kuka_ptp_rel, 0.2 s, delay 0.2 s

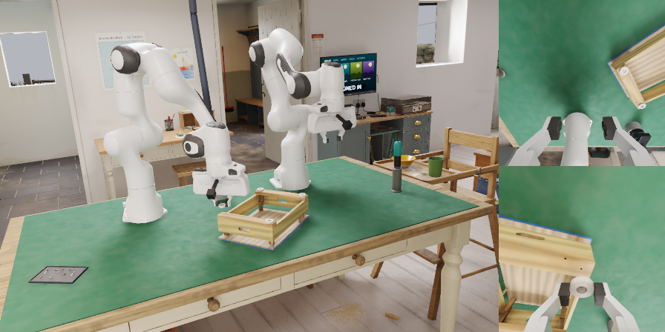R joints 26 2 4 150 -1 27 71, 431 -139 136, 0 0 -100, -64 -77 0, 27. L joints -12 -31 16 153 10 57 -3, 429 331 301, 0 0 -100, 0 -100 0, 48. Camera 1746 -580 650, -89 37 -27, 40 91 -6

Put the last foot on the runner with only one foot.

R: PTP_REL {A1 -0.03, A2 1.18, A3 -0.02, A4 0.01, A5 -0.21, A6 -1.18, A7 0.14}
R: GRIP(0.2)
